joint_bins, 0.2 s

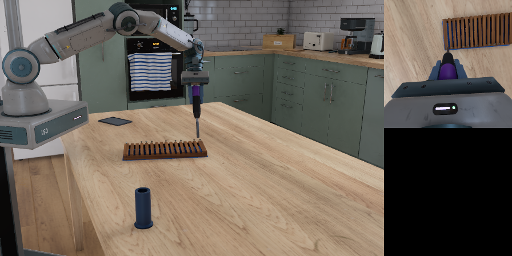R joints -37 62 24 58 -43 79 -48, 549 417 175, 16 -37 -92, -92 -40 0, 32. Torso joints 563. Base. Camera 990 -1156 513, -27 93 -27, 96 28 0

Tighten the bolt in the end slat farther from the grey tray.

126 133 128 119 128 131 125 50 128 128 128 128
